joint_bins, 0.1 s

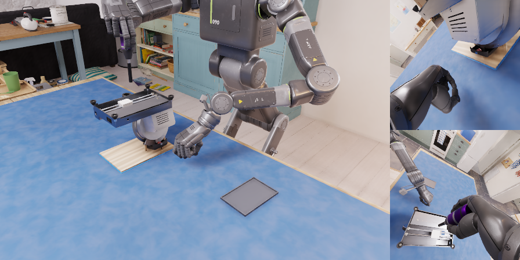R joints 79 11 -45 73 77 -92 -16, 528 8 385, -5 1 -100, 33 94 -1, 28, tips 17 27 125, 24 70 125, 6 69 125, -10 43 56, -22 42 51. L joints 32 48 -57 102 34 -47 29, 462 196 27, 3 -1 -100, -91 41 -3, 0, tips 18 -40 106, 19 -54 107, 7 -44 67, -10 -42 59, -21 -41 54. Torso joints 343. Base. Camera 1058 834 621, -62 -62 -49, -71 70 0

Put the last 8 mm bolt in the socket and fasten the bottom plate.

125 129 129 133 128 130 132 33 128 128 128 128 128 128 128 128 128 128 128 128 128 128 128 126 130 128 133 120 127 129 2 128 128 128 128 128 128 128 128 128 128 128 128 128 128 128 128 128 128 128
